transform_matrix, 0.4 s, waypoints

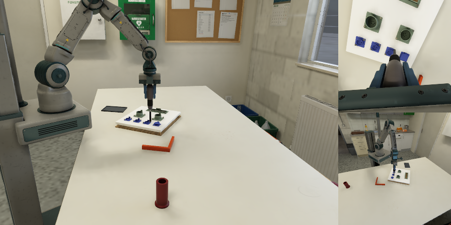R 502 -123 185, 0 0 -100, 80 -60 0, 34. Base. Camera -253 -1186 569, 60 72 -34, 77 -64 2
matrix: 0.603 0.798 0.002 0.502 0.798 -0.603 -0.003 -0.123 -0.002 0.004 -1.000 0.185; gripper: 0.034
base: 0.000 0.000 0.000

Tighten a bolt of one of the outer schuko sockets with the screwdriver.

matrix: 0.603 0.798 0.002 0.502 0.798 -0.603 -0.004 -0.123 -0.002 0.004 -1.000 0.186; gripper: 0.024
